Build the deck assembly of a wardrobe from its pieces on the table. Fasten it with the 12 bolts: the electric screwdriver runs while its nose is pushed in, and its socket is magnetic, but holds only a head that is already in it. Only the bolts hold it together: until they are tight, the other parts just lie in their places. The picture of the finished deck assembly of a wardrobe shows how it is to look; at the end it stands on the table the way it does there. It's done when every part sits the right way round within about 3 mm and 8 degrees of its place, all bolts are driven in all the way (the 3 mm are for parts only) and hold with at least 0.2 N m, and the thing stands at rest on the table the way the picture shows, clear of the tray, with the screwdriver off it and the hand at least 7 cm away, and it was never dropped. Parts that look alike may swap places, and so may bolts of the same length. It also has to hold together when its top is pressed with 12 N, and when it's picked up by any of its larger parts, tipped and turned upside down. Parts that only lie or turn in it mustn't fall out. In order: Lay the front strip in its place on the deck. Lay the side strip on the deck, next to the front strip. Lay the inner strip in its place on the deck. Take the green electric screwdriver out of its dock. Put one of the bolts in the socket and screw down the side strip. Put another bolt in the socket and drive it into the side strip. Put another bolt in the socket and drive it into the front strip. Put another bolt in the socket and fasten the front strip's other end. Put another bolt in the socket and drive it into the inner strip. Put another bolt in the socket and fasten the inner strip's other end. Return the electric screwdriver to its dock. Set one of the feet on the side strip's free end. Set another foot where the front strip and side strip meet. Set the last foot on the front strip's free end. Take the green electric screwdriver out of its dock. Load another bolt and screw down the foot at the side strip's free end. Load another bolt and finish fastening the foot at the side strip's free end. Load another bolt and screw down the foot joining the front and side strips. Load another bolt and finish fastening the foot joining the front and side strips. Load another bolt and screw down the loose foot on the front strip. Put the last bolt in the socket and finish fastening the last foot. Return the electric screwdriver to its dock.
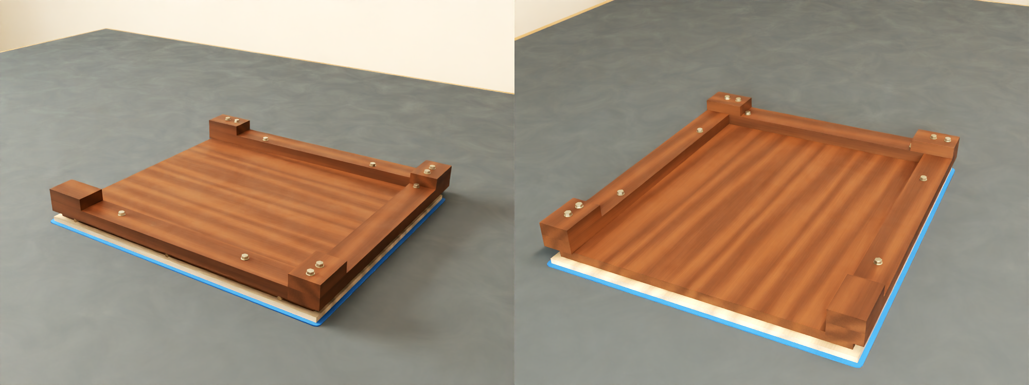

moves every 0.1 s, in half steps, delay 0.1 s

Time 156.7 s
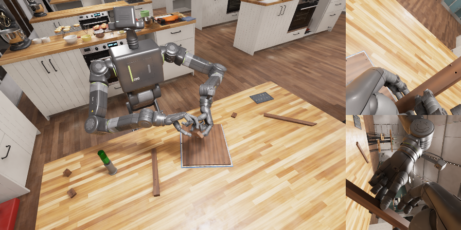C543 R510651379570552451571457556032t515523624i524570626m506570625r490541565l479539560e388657399 L516661384426541446433448553024t516473624i524434626m506434625r490457556l478458551e561645495

R445458539
R455464532
R470476522
R484488510
hold
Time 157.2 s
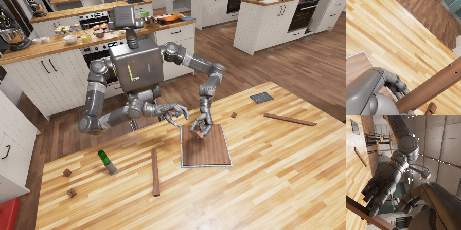C543 R500644386570552451571457556032t515523624i524570626m506570625r490540566l479539560e379657400 L516661384426541446433448553024t516473624i524434626m506434625r490457556l478458551e561645496

hold
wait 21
R496498500
R485498495500498500500 L500500500500504496500
R467498489500496500500e463482494 L503504497500510491500
R441500480500492500500 L508508493499516482500
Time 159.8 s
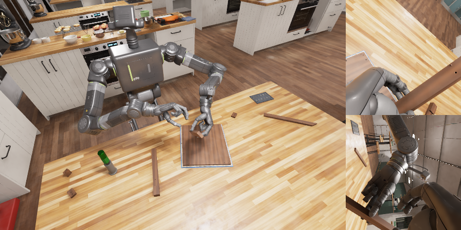C543 R499644386570552452571457556032t515523624i524570626m506570625r490540566l479539560e378657400 L516661384426541447433448553024t516473624i524434626m506434625r490457556l478458551e561645495

R419504471500490500500 L510512487500522476500
R401504461500488500500 L511514485500526471500t500485496
R393502455500486500500 L513518486499528469500
R393500455500486500500 L515518487500528467500
R395500461500486500500 L513520486500528467500
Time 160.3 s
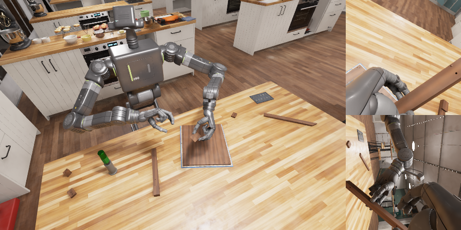C543 R481644379574552457566457562032t515523624i524570626m506570625r490540566l479539560e359652402 L519665382427555460435461565024t515473624i524434626m506434625r490457556l478458551e560643492

R396500463500484500500 L513518486500528467500t502485496
R395500461500484500500 L513520486499528469500
R396500459502484501500 L513518486499528469500
R396502459502486501500 L513518486500528467500
R394502458502486501500 L513518486500528467500
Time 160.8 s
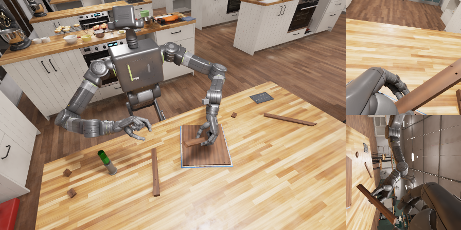C543 R456645370579552467558457569032t515523624i524570626m506570625r490540566l479539560e346652408 L522672379437574476444478580024t515473624i524434626m506434625r490457556l478458551e559641486

R395502456500486500500e480494511 L511518485499528469500
R399504456499486502500 L513520486499528469500
R408506460499486502500 L512518488500530467500
R428504469499490502500 L512520488500528467500
R451502482502492501500 L509520489500528467500
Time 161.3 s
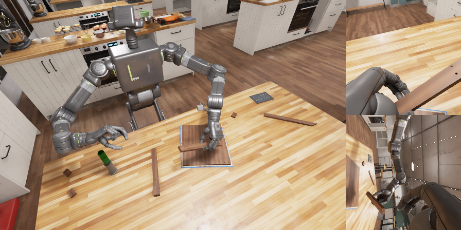C543 R432646359582552475550457575032t515523624i524570626m506570625r490540566l479539560e341649411 L526677375455588489461491591024t515473624i524434626m506434625r490457556l478458551e557639480

R477502494 L509522489499528469500
R492500498 L511522490501528470500
R501498503499500502500 L511520490499528469500e490488478
L511520490500528467500
R501498503 L511520490499528469500
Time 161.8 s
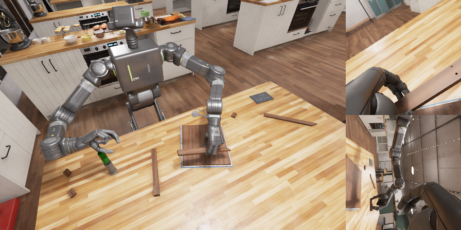C543 R425646357583552479547456577032t515523624i524570626m506570625r490540566l479539560e340648410 L529683372478597497482498598024t515473624i524434626m506434625r490457556l478458551e554638474

L511520490500526471500
L510514493499520478500
L506508496499514484500
L504502500
hold
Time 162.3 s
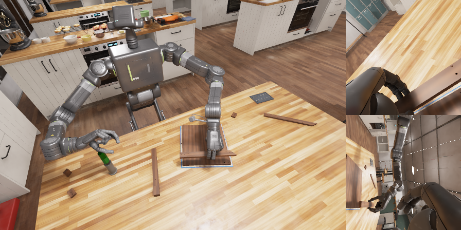C543 R425646357582553479547457577032t515523624i524570626m506570625r490540566l479539560e340648410 L532688370499600499501501600024t516473624i524434626m506434625r490457556l478458551e552637471

L501498503500500500500
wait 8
Lm499508497
hold
hold
Lm500507497
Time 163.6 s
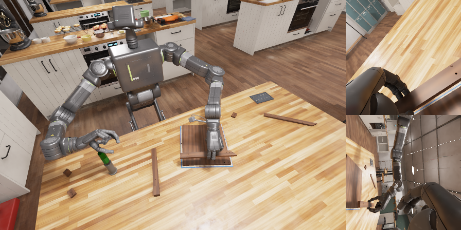C543 R425646357582552479547457577032t515523624i524570626m506570625r490540566l479539560e340648410 L532688370500600499502501600024t516473624i524434626m506434625r490457556l478458551e552637470

hold
hold
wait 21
Lm499507498
hold
hold
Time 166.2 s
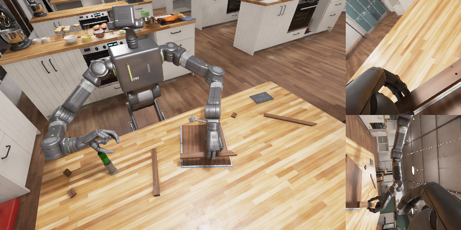C543 R425646357582552479547457577032t515523624i524570626m506570625r490540566l479539560e340648410 L532688370500600499502501600024t516473624i524434626m506434625r490457556l478458551e552637470

hold
hold
hold
hold
hold
hold
hold
Lt501485496
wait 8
Lt500485496
hold
hold
hold
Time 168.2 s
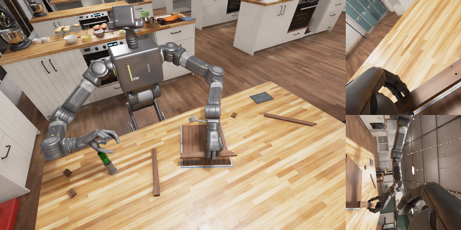C543 R425646357582552479547457577032t515523624i524570626m506570625r490540566l479539560e340648410 L532688370500600499502501600024t515473624i524434626m505434625r490457556l478458551e552637470

hold
hold
hold
hold
Lt501485496
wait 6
L502502501
L504516500
L504536500501502503500
L504560500502502505500
L502570501502502505500t502485496
L502566501
